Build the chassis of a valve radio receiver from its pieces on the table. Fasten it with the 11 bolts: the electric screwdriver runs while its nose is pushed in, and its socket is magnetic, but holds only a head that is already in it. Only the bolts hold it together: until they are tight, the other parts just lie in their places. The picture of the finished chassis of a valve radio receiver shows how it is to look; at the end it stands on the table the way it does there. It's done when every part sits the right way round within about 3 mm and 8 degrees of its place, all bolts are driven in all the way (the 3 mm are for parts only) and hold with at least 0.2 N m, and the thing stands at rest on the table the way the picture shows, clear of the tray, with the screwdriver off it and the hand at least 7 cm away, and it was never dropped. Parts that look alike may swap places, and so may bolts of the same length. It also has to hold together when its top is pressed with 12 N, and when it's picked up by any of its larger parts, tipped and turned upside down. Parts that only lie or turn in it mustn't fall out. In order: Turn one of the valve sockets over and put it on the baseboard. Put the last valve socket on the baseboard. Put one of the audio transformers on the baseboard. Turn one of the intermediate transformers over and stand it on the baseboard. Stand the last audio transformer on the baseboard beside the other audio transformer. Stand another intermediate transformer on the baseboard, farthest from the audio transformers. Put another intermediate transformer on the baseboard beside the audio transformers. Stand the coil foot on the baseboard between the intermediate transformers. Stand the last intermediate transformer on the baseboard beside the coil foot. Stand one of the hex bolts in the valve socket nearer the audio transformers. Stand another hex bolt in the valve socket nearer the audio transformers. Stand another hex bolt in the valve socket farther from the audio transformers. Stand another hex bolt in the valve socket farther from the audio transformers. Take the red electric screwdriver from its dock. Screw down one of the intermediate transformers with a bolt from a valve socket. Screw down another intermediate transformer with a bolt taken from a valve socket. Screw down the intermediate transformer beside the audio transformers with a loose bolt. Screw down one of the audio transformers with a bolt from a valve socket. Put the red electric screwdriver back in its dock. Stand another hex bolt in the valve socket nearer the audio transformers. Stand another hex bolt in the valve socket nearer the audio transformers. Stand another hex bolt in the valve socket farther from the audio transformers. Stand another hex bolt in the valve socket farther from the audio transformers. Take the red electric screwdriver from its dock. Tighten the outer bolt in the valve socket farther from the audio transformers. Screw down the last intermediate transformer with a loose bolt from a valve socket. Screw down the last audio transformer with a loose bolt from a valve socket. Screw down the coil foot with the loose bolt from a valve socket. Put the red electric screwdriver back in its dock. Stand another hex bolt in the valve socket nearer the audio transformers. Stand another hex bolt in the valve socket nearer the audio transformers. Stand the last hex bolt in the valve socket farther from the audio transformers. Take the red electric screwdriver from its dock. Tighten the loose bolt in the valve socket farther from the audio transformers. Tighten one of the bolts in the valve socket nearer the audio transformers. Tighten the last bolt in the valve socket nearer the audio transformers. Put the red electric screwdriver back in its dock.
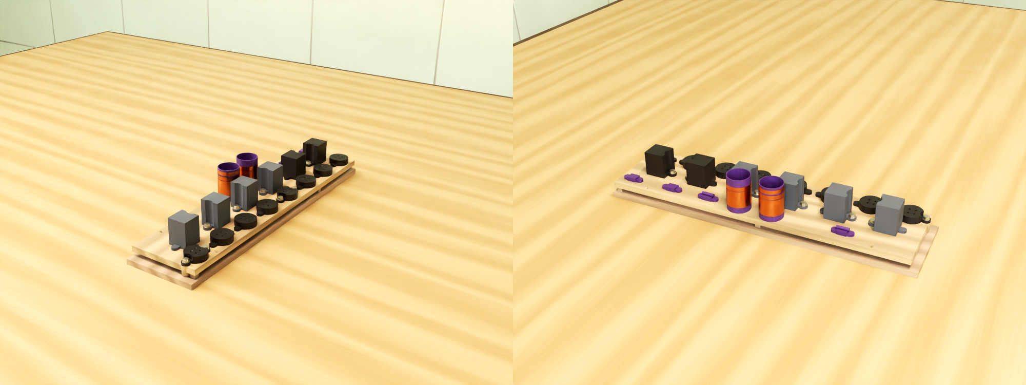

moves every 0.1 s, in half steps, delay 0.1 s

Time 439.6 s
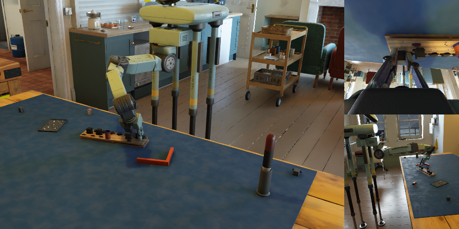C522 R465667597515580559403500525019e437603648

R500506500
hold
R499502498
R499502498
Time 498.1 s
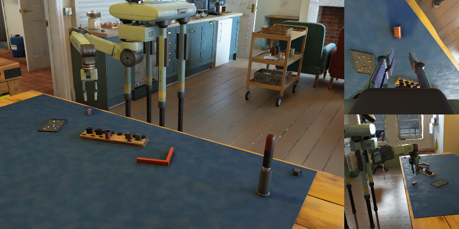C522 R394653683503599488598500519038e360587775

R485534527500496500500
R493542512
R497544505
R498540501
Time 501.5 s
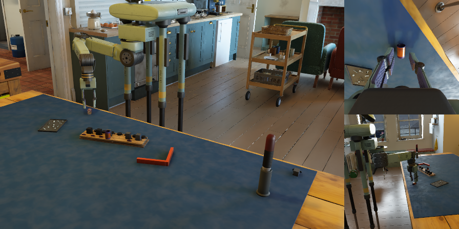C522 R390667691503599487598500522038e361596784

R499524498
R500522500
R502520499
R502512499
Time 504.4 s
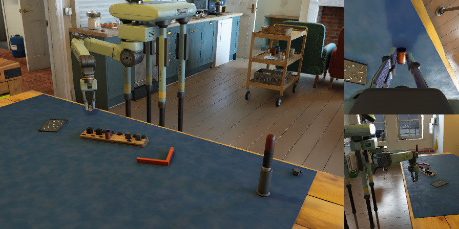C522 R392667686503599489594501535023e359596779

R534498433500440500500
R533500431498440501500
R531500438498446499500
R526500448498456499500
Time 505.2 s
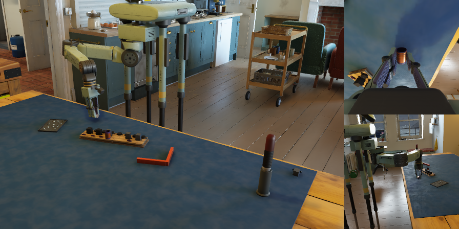C522 R402670665511599493554500584023e353601749

R500514500
R500504500
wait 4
R500502500
R500506500
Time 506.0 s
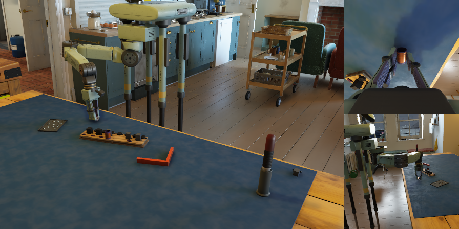C522 R403672665511599493553500585023e353603748

R500510500
R500512500
R500510500
R500500500
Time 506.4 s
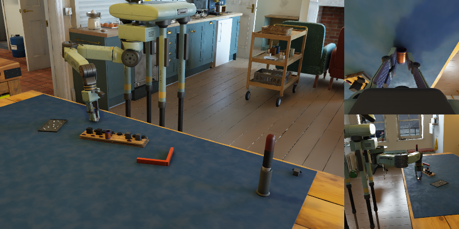C522 R403674665511599493553500585023e353603748

hold
hold
hold
hold
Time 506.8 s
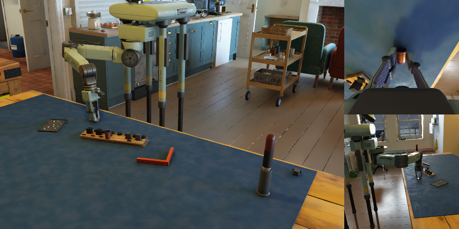C522 R403674665511599493553500585023e353603748

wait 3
R498500501500500500515
R498502501500500500511
hold
hold
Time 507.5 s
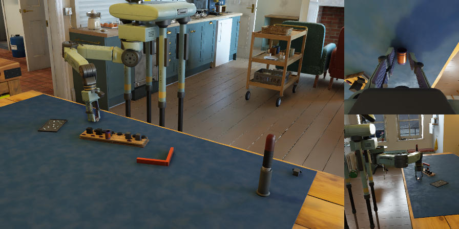C522 R402674665511599493553500585034e353603748

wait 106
R500496500
R500484500
R500466500500502500504
R501446498499512496500
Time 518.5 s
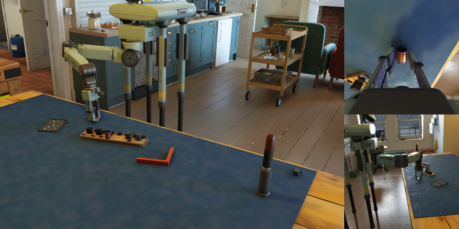C522 R402673665511599493553500585034e353603748

R499438498500526492500
R500458500502546485500
R499484502502564480500
R498496501505572475500
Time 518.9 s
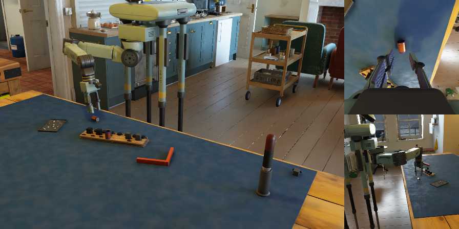C522 R402662665515598490569497572038e354598752

R498498501506574473500
R498500501508572472500
R497500503510570472500
R496500501512570469500
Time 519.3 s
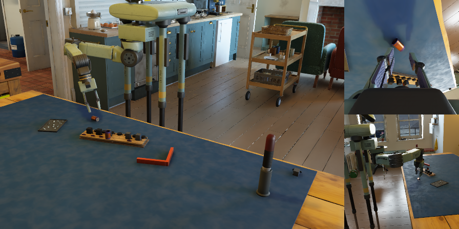C522 R402661665528594483595476519038e354601761

R498500501515570468500
R498498501517566468500
R498498501519566467500
R498498501521566464500
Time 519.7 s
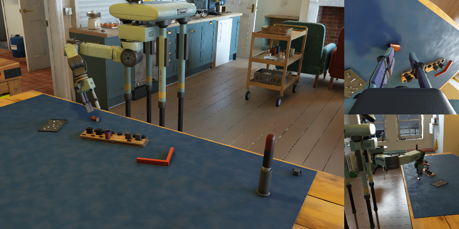C522 R401661665538590477586456472038e355602767

R499498502522564464500
R499498502524562463500
R499498502526562461500
R499500502528560460500e506510525
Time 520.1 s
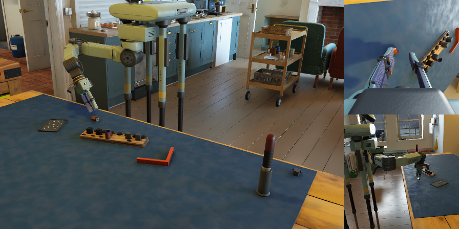C522 R401660665548582470547447430038e356603773

R498500501529556460500
R498498501531556457500
R499498502535556456500
R499496502535552456500
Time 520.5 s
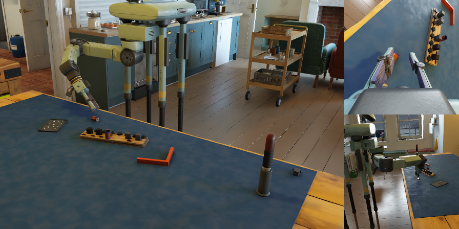C522 R401660666558573463495458409038e357604778

R496498501535548456500
R496508501531540463500
R498518501525530472500
R500526500514516483500
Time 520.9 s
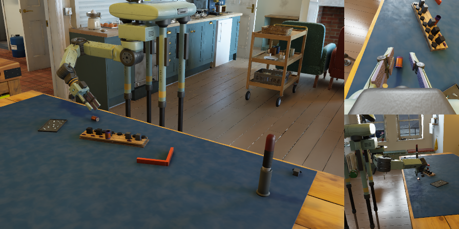C522 R400660666565563458453491412038e358604780

R500528500
R499518498
hold
hold
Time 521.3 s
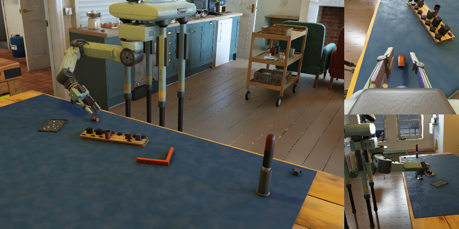C522 R400665666567561457446500416038e358606780

R500500500500500500500
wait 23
R500506500
R500514500500498500500
R498520501
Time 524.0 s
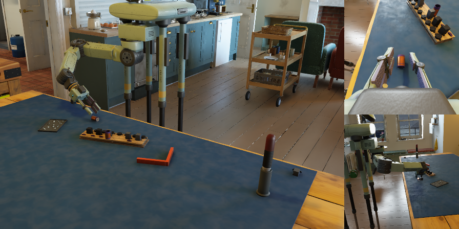C522 R400666666567561457447500415038e358606780

R496520501
R498520501
R500518500
R500512500
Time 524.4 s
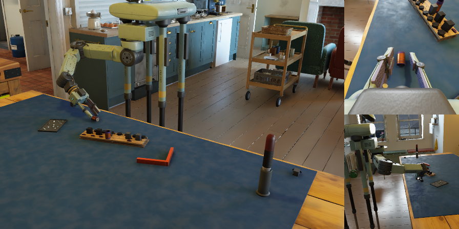C522 R400670666568561458447500415038e358609779

hold
hold
R500500500500500500477
hold
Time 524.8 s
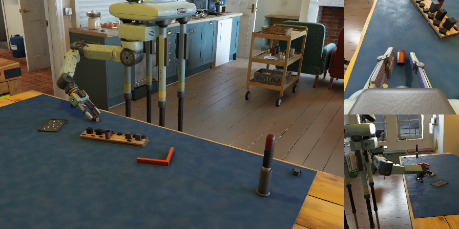C522 R400672666567561458447500415038e357610779

hold
hold
hold
hold
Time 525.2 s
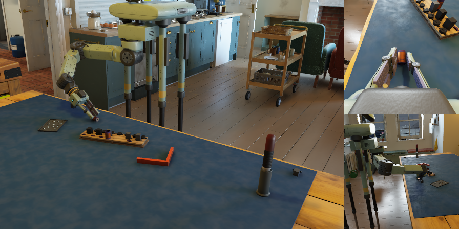C522 R400672666568561458447500415023e357610779

hold
R500500500500500500490
hold
hold
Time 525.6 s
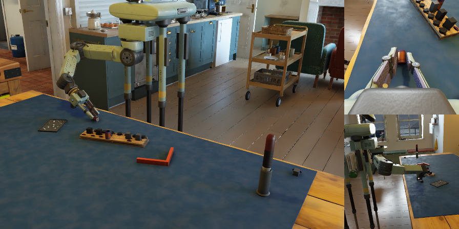C522 R400672666568561458447500415023e357610779

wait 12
R500490500
R500474500
R502466499500496515500e502460499
R504468501498492536500
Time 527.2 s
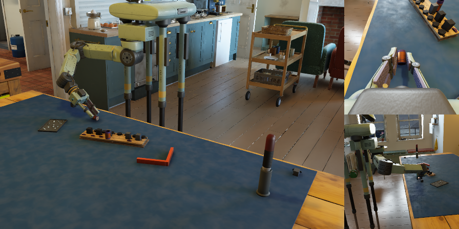C522 R400668666567562458447499415022e358605779

R508480500498488555500
R510494499500484567500e517362453
R515502502503480572500e517386438
R515502502506478574500e512420431
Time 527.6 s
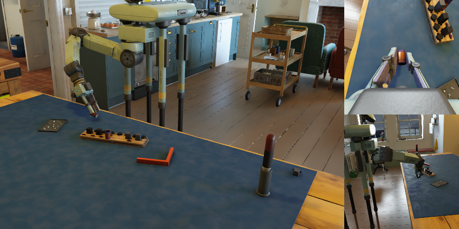C522 R401665666544582463459481411022e360585773

R513502502508478573500e504456417
R513502500513476576500e496486397
R510500497516476574500e491510369
R509500495520476573500e496530344
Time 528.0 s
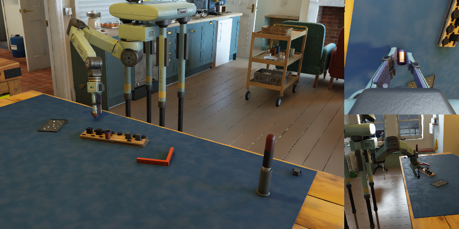C522 R404666666499596472489472405022e361574755

R509498495522478571500e509538330
R510500499525480568500e531538327
R509506501523484556500
R505522503517490537500e541514395
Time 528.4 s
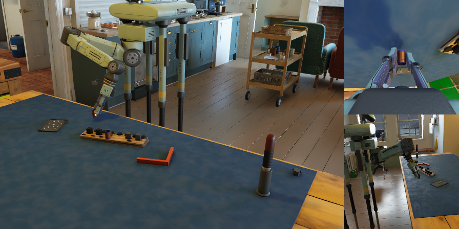C522 R407665665451585483519491402022e365581715

R503530503510496518500
R501532504
R501522502502500501500
hold
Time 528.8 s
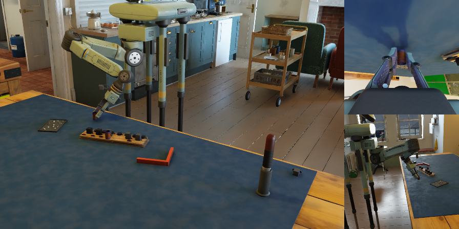C522 R408671666441579486522499402022e368584707

hold
hold
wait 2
R500502500
R498506501
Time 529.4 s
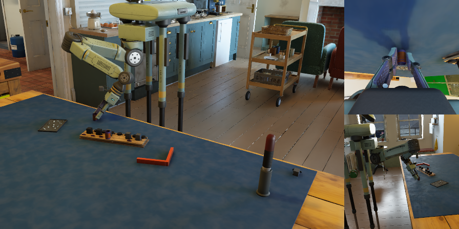C522 R408672666441579487522500402022e369584706

R498508499
R499510498
R500498500
hold
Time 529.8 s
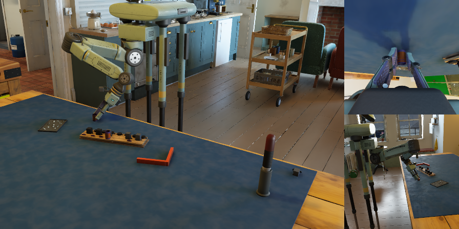C522 R407672666440579487522500402022e369585705

hold
hold
hold
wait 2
R500498500500500500515
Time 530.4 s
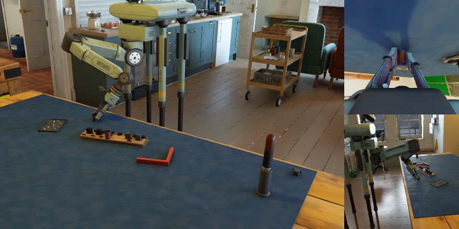C522 R407672666441579487522500402022e368585706

R500498500500500500512
hold
hold
hold
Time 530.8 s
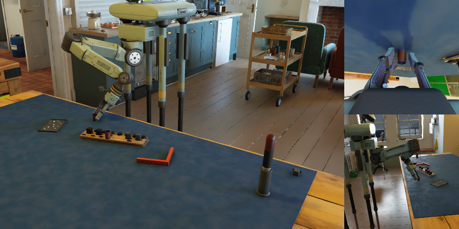C522 R407672666441579487522500402034e368585706

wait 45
R500496500
R500480500
R500464500503496497504
R498460499513486488500
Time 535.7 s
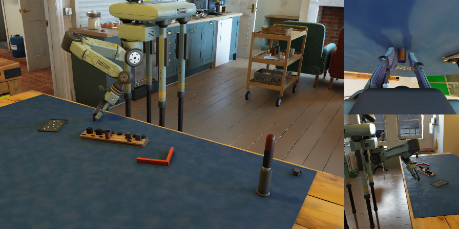C522 R407670666441579487522500402035e368583707

R493464496524472476500
R489480497532460467500
R487492498532450461500
R486496496529446458500
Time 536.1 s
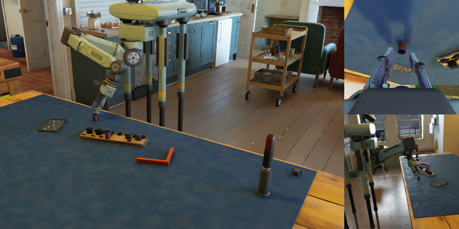C522 R406663665460591491546512412039e361581727

R484496496524446457500
R487496498519448459500e473558563
R491502497512454465500
R494514500506472477500
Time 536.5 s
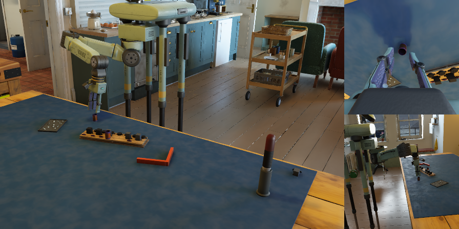C522 R403662665489599498576507435039e356589738

R498522501501488491500
R501514502
R500504500
hold
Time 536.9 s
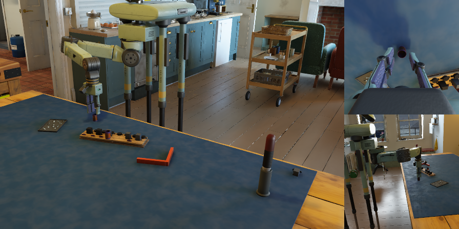C522 R402665665500600500584500446039e355595741

hold
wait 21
R500504500
R501512498
R501520498
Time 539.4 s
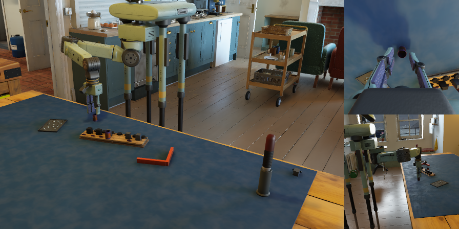C522 R402665665500600499584500446039e355595741

R502522499
R500518500
R500510500
hold
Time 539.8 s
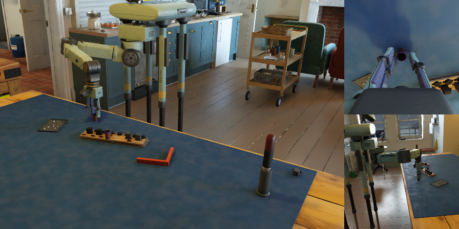C522 R402669664500600500584500446039e354597740

hold
R500500500500500500477
hold
hold
hold
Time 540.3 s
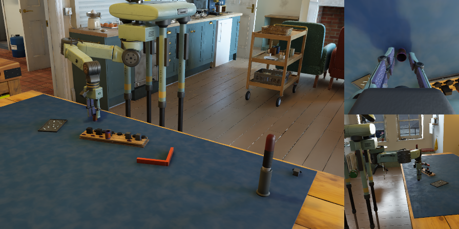C522 R402670664500600500584500446032e354597740

hold
hold
hold
R500500500500500500490
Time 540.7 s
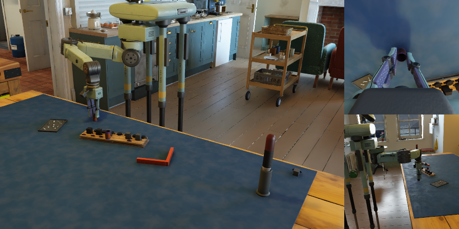C522 R402670664500600500584500446023e354597740

hold
hold
hold
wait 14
R500496500
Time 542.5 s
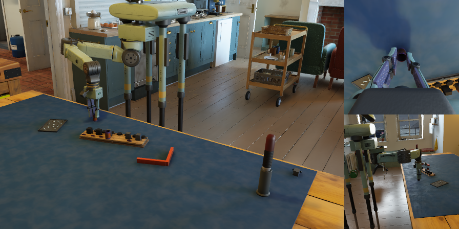C522 R402670664500600500584500446022e354597740

R500484500
R502468499
R505444494502504499500
R510428484502512499500
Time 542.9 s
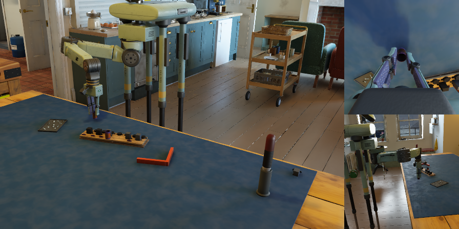C522 R403662664500600500584500445022e355593740

R525446459500530500500
R540472431500550500500
R550492416502558499500
R552498411500562500500
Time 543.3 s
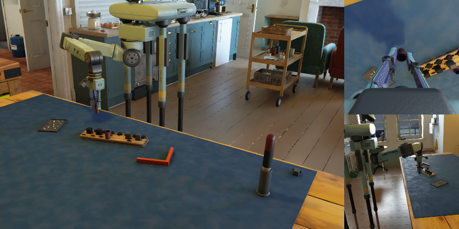C522 R411655651500600501562501421022e360587725

R553498413498564501500
R550496416499564502500
R546496417499562502500e546494419
R545494415498564501500
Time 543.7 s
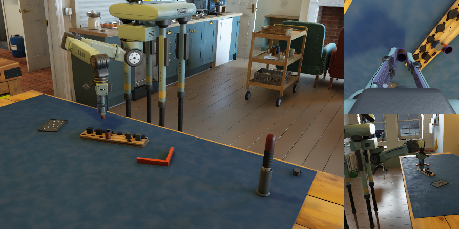C522 R420654635499600501524502403022e367584709

R545496415498564501500
R545496415498562501500
R548500416498562501500
R546504419498558501500
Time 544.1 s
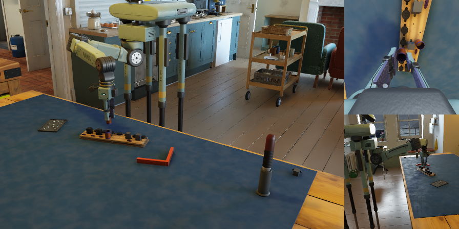C522 R430653616500600502476502403022e379584692

R540510431497548503500
R532518448499536502500
R518530469498522501500
R504540486498510499500
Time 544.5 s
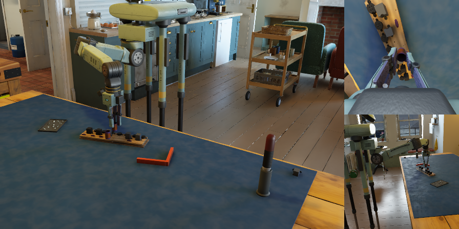C522 R439656603499600502446501416022e392586680

R496540495
R495532497
R498518499
hold
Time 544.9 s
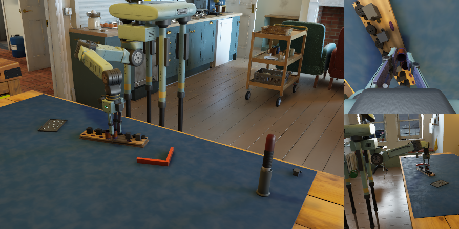C522 R438663601500600501444501417022e393590678

hold
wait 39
R500502500
R500504500
R500506500
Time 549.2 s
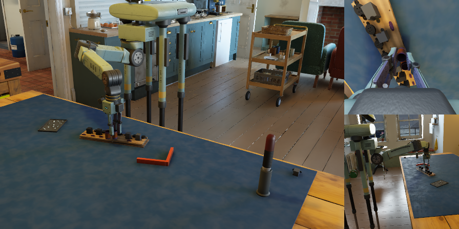C522 R438664601500600501444500417022e393590678

hold
R498502501
R499502502
R499504502
